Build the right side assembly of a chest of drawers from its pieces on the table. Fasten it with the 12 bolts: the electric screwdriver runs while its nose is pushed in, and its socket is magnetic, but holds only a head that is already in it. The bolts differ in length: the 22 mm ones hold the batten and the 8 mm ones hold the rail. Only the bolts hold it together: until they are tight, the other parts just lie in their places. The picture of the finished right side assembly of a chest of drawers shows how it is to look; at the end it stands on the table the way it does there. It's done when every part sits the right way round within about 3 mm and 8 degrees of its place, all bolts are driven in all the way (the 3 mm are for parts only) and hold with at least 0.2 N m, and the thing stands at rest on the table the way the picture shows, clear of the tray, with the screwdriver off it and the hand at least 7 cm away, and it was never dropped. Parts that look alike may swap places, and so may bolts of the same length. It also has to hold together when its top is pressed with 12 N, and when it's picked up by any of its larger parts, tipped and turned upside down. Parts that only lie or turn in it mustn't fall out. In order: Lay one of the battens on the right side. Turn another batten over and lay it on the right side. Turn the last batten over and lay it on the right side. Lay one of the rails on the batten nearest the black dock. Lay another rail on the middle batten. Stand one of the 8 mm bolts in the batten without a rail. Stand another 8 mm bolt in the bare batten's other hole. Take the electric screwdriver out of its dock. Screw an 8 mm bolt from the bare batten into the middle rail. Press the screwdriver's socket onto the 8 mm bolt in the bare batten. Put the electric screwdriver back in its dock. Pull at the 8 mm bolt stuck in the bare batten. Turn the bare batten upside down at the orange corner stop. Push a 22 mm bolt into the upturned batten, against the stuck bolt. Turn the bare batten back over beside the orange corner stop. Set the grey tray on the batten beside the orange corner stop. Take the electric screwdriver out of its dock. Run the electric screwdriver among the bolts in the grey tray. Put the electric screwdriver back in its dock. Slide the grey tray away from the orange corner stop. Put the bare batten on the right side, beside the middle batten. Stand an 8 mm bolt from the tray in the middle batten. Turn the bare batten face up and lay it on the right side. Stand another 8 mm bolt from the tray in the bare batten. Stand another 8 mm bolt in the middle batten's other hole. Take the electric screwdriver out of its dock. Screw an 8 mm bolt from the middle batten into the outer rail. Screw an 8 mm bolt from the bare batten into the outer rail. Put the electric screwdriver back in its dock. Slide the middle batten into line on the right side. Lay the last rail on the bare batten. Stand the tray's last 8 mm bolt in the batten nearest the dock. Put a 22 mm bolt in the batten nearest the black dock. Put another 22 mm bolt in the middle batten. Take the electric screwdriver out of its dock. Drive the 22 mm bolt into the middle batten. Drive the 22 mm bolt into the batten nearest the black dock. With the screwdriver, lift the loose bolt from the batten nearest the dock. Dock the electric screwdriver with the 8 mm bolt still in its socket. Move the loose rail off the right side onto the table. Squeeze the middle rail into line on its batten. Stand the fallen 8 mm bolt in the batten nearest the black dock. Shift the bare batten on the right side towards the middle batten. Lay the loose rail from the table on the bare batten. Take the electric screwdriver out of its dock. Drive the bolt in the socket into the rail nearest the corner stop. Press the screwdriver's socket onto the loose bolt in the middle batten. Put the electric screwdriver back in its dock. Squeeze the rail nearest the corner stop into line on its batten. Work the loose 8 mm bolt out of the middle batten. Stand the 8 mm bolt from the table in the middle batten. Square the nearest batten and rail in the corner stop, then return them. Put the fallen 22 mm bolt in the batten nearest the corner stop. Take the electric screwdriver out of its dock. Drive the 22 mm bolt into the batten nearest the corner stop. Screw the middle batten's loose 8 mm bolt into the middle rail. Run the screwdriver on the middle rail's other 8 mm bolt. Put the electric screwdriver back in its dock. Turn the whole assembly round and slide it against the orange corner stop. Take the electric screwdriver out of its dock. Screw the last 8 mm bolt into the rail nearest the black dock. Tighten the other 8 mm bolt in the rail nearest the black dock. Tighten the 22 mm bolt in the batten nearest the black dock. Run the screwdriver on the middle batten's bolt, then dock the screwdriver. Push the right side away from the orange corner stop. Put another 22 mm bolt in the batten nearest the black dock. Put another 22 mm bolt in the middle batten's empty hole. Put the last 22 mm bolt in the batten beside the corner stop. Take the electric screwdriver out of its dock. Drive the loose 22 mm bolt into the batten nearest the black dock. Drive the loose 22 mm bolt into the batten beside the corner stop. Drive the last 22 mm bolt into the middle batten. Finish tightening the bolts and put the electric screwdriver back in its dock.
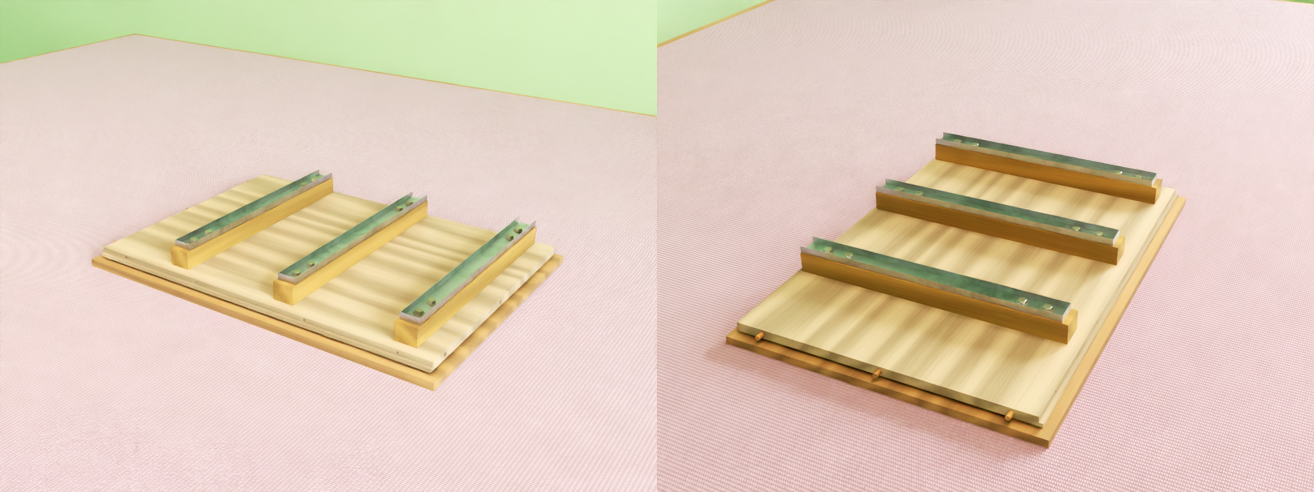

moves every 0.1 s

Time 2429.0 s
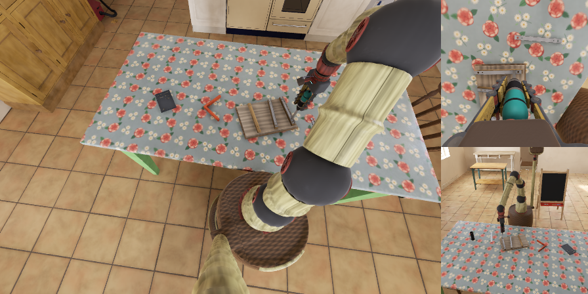C566 R601673384500600500525500403034e563542309

hold
hold
hold
hold
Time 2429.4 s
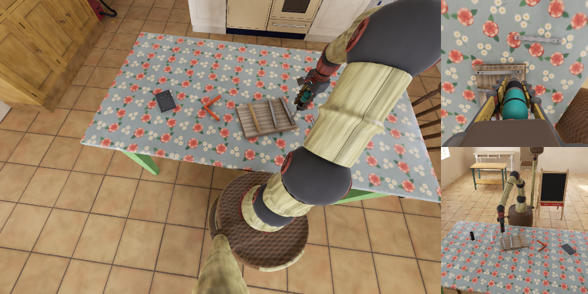C566 R601673384500600500525500403034e563542309

hold
hold
hold
hold
